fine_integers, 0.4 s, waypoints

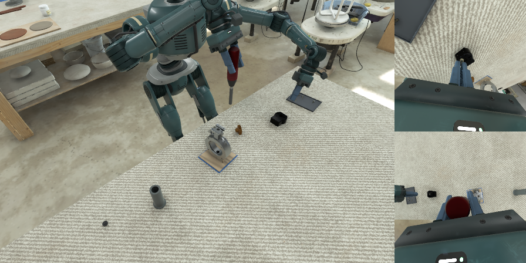R 503 -108 405, 49 8 -87, 16 -99 0, 35. L 539 258 100, 1 -44 -90, 62 -70 35, 3. Base. Camera 973 -618 836, -56 40 -73, 63 78 -5
50263,-10797,40524,-29881,-2472,-7888,3491,53881,25769,9996,25462,8962,-1932,290,0,0,0

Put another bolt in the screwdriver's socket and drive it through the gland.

50211,-10791,40636,-29883,-2468,-7893,47,52989,19399,11651,24646,2810,-689,351,-1,-13,0
